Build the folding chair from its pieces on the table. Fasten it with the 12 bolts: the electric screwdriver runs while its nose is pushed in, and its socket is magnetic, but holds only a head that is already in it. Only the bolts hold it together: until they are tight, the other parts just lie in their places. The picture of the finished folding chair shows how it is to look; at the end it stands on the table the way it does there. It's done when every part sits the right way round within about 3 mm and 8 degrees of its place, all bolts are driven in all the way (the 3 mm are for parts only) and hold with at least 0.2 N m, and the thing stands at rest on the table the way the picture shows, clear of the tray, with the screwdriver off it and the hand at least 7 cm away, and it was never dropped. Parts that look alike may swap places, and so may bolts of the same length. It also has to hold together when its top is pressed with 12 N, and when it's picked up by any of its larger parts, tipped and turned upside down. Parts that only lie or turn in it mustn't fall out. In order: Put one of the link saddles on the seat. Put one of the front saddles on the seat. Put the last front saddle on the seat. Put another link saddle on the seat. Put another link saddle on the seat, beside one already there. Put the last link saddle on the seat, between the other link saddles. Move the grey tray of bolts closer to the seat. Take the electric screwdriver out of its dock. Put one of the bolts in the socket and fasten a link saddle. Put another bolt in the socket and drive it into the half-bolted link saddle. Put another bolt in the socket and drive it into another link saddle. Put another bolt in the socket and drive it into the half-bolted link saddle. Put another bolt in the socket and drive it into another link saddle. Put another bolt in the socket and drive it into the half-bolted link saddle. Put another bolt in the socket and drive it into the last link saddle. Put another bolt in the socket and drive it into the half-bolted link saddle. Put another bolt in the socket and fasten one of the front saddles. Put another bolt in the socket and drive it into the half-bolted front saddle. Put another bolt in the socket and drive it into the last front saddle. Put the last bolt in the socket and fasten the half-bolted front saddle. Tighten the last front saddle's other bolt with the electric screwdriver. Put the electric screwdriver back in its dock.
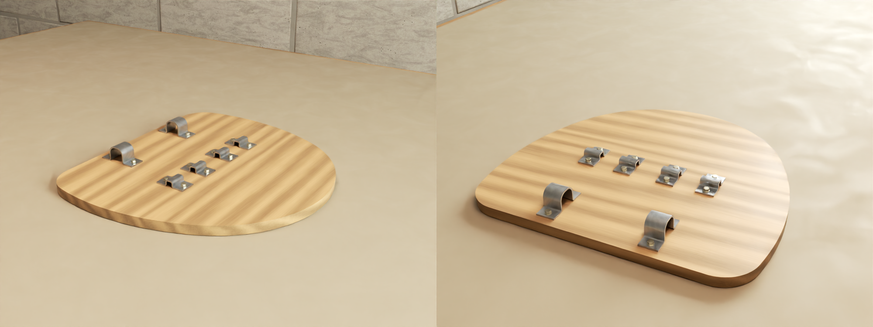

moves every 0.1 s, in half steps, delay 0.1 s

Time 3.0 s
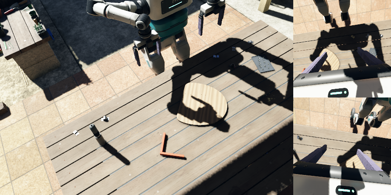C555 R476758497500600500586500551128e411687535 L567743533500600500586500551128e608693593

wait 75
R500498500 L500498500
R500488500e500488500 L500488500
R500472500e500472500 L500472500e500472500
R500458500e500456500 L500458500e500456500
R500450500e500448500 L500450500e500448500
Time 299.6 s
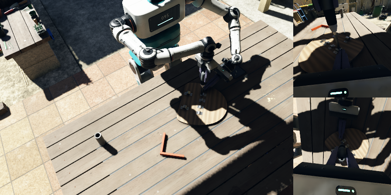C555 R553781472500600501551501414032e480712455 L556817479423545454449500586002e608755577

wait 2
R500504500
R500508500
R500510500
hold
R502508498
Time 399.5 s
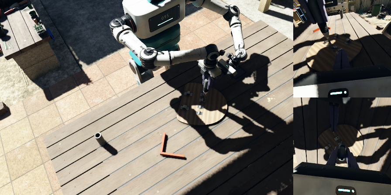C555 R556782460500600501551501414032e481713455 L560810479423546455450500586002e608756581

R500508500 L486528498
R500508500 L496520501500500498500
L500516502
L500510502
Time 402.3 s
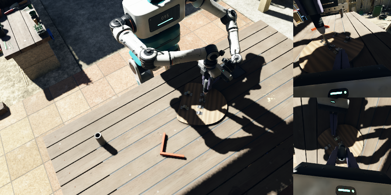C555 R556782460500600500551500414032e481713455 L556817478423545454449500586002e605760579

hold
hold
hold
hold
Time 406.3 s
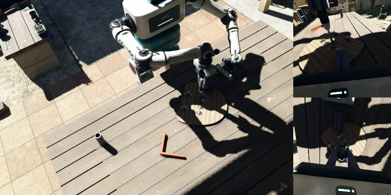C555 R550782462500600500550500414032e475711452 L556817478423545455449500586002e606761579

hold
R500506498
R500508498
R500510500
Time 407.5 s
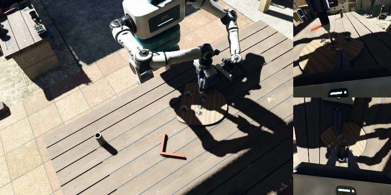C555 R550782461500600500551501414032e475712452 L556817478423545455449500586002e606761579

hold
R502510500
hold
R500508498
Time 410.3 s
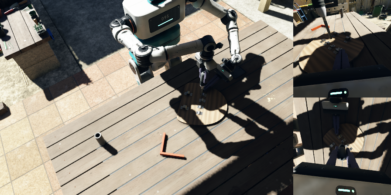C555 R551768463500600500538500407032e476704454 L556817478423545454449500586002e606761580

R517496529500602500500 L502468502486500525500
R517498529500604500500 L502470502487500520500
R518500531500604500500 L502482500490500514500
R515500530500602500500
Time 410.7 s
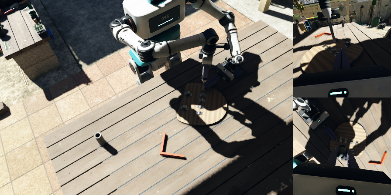C555 R554766469500600501466500406032e480701457 L557812479417528451449500586002e603765581

R513500530498600500500
R513498530500594500500
R510504523500570500500
R504510513500544500500
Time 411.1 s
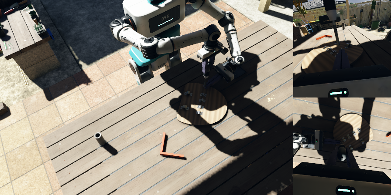C555 R557766475500600500411500454032e484699460 L557811479417525450449500586002e602766581

R501508506500522500500
hold
hold
hold
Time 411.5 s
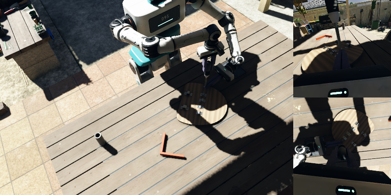C555 R558767477500600500404500473032e485700460 L557811479417525450449500586002e602766581

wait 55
L500498500
hold
hold
hold
hold
hold
hold
hold
R498500502
R496506503
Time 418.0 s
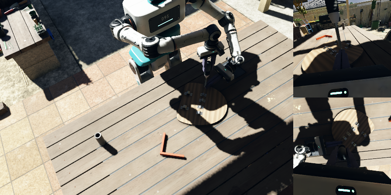C555 R558767477500600500404500473032e485700460 L557811479417525450449500586002e602765581

R496512503
R498512502
R500506502500492500500
R500500502500456500500
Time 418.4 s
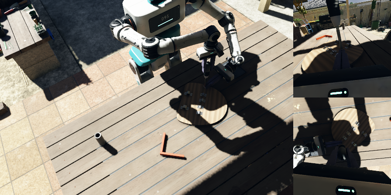C555 R558770478500600500404500473032e485701460 L557811479417525450449500586002e602765581

R503500504500420500500
R503498504500406500500
R503498504500404500500
R501498504502404500500
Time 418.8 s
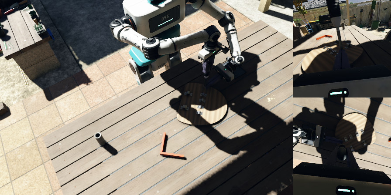C555 R558770478500600500428500430032e485702460 L557811479417525450449500586002e602765581

R501498504502404500500
R501498504502404500500
R501498504502402500500
R499498504502402500500
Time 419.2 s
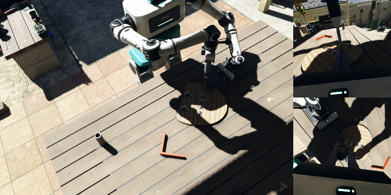C555 R558770479500600500493500400032e486704460 L557811479417525450449500586002e602765581

R499498504500412500500
R499500504500448500500
hold
R500500500502498502500
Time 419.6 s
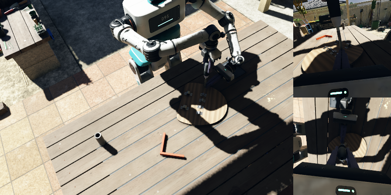C555 R558770480500600500550500413032e486705460 L557811479417525450449500586001e602765581

R500498500
hold
hold
hold
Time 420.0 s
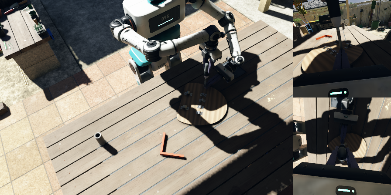C555 R558770479500600500551500414032e486705460 L557811479417525450449500586001e602765581

hold
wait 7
L500502500500500500515
L500502500500500500508
R498496500
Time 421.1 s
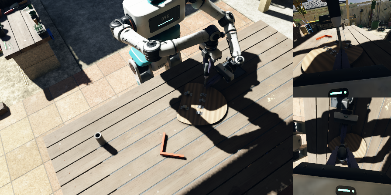C555 R558770480500600500551500414032e486705460 L557811479417525451449500586001e602766581

L512494508
L527486518
L541472525
L548460528
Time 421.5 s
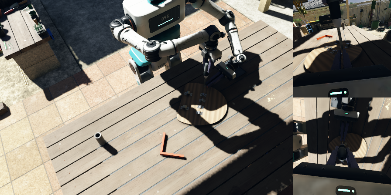C555 R558770480500600501550501414032e486705460 L561809481417525450449500586008e603764582

R493500485 L541460525
R484500464 L529468517
R475500437 L514482510
R470500420
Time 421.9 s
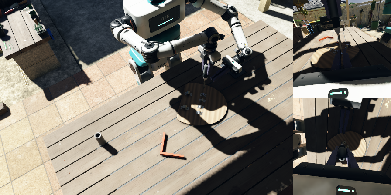C555 R556770474500600501551501414032e484706458 L569801486417525450449500586008e607759587

R466500412498500500500
R464502413 L500500500
R466514425
R471528440
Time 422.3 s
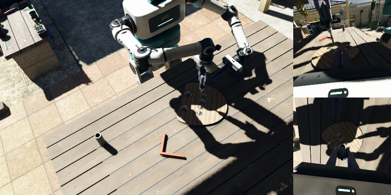C555 R548771456500600500551500414032e475706452 L569801486417525450449500586008e607759588

R484536464
R496536489
R502526500
R502510500
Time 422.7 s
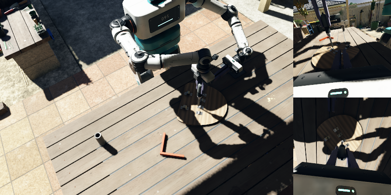C555 R545779449500600500551500414032e470710450 L569801486417525450449500586008e607759588

hold
hold
hold
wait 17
R502500502 L508504513506506491500
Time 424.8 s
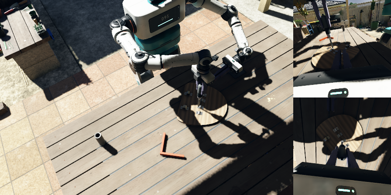C555 R546780449500600500551500414032e471711450 L569801486417525450449500586008e607759588

R507500505 L521508529512514478500
R507500505 L530510545518524462500
R502502502 L535514559524532449500
R498502500 L542514568524536441500
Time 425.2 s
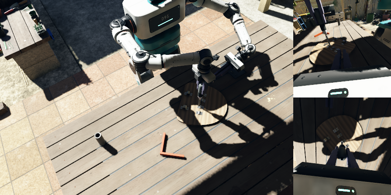C555 R547780450499600500551500414032e472711451 L573803492418542461458501591008e610753587

R496502503 L551514570520536438500
R497502505 L557514571515536434500
R494502503 L557514569511538435500
R492500499 L558512565507538434500
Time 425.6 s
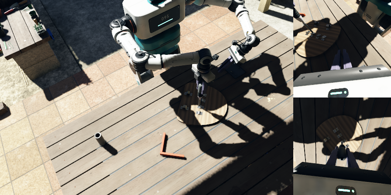C555 R546780450500600499551499414032e471711450 L584806507440580489484501599008e615741588

R493500495502500500500 L562508562503538435500
R497500494 L563504560496536434500
R501502496 L561504560493536434500
R504502497 L556512553490534441500
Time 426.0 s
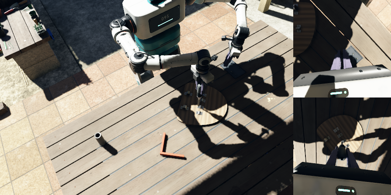C555 R545780450501600501551500414032e470711450 L597808521485599501512501599008e617734594

R506502499 L548524544489530447500
R506502499 L531532527492522465500
R504502501 L512534512
R503502504 L503526504500502498500
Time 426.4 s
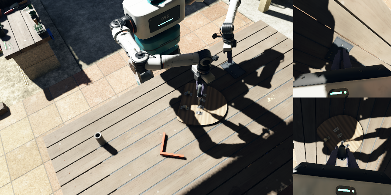C555 R546780450499600501551501414032e471711450 L607812530522597492534500594008e615730605

R501500504 L500512500
R498500502
R496500501
R498500498
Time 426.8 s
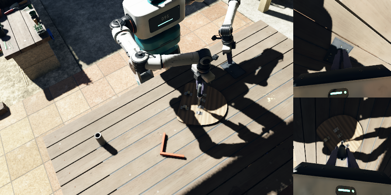C555 R546780450500600500551500414032e471711450 L607816531523597492535500594008e615731605

R500500498
R501500496
R502500498
R504500497
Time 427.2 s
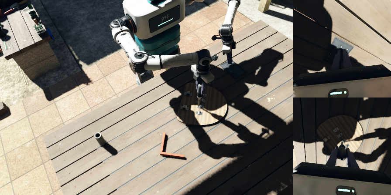C555 R545780450500600501551500414032e470711450 L607816531523597492535500594008e615731605

R504500499
R502500502
R501498504
hold
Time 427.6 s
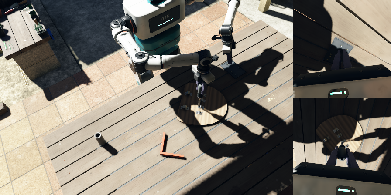C555 R546780450500600500551500414032e471712450 L607816530523597492535500594008e615731605

R498498502
hold
R498498500
hold
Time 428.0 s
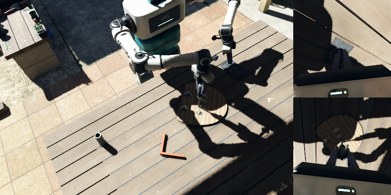C555 R546780450500600500551500414032e470712450 L607816530523597492535500594008e615731605

R502498500
hold
R502498500
hold
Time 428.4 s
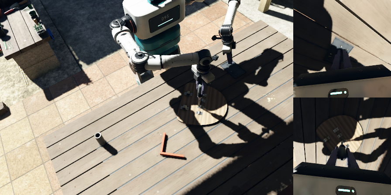C555 R546780450500600500551500414032e471712450 L607816530523597492535500594008e615731605

R500500498
hold
hold
hold
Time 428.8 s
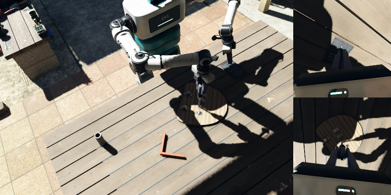C555 R546780450500600500551500414032e471712450 L607816531523597492535500594008e615731605

hold
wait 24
L498508500500506500500
R498500502 L496520499500518500500
R496502503 L494522501500520500500
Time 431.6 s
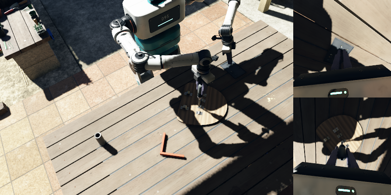C555 R546780450500600500551500414032e471712450 L607817530522597491538500592008e615731605

R498502500 L496518501500512500500
R500502498 L498514500
R499500496 L500512500
R501500496 L500510500
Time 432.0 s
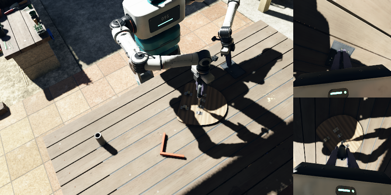C555 R546781450500600501551500414032e470712450 L606821531522597489545500589008e615732605

L500504500498500500503
R504500499 L500502500498500500503
R505500503 L500502500500500500503
R503500504 L500502500502500500497
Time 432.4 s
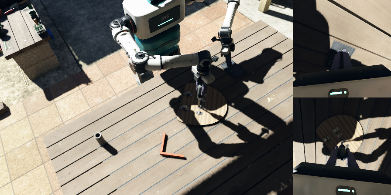C555 R546781449500600501551501414032e471712450 L606821530522597488545501589011e615732606

R501500504 L500502500500500500489
hold
R498500502
R500498500
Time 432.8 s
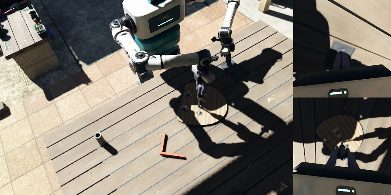C555 R546781450500600500551500414032e471712450 L606821530522597489545500589002e615732605

hold
R502498498
hold
R502500500
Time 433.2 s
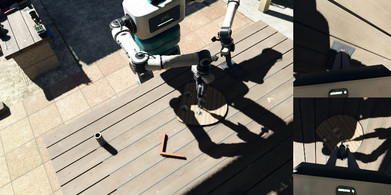C555 R546781450500600500551500414032e471712450 L606821530522597489545500589002e615732606

hold
hold
R500500500
hold
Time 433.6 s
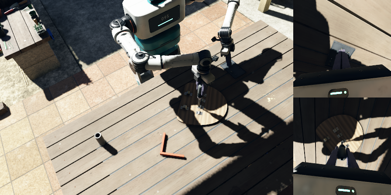C555 R546781450500600500551500414032e471712450 L606821530522597489545500589002e615732606

hold
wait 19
L500498500
R500502500 L500478502
R500504500 L498456498502500502500
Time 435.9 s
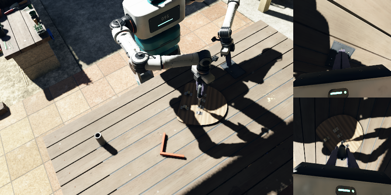C555 R546781450500600500551500414032e471712450 L606821531522597489545500589002e615732606

R500506500 L488452476506488513500
R502508500 L474458446513476528500e515516432
R502510500 L456474420515468542500
L443490406515462550500
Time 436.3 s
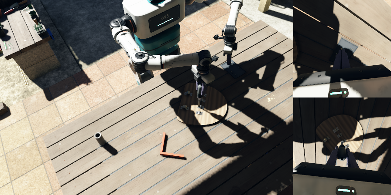C555 R546781450500600500551500414032e471712450 L602811523508600497534500594002e616732599

R500508500 L438494403511460553500
L440490401505460554500
R498508500 L442490401501460555500
L444492398497460553500
